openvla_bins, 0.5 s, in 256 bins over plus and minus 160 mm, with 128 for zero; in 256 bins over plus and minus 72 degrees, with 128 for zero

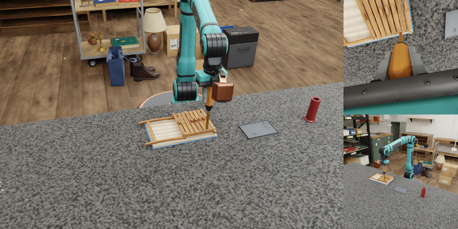R 150 -63 1222, 0 81 58, 96 -16 23, 31. Base. Camera 855, 0 -81 -58

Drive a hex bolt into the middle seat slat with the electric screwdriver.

127 127 129 128 128 128 49 128 128 128
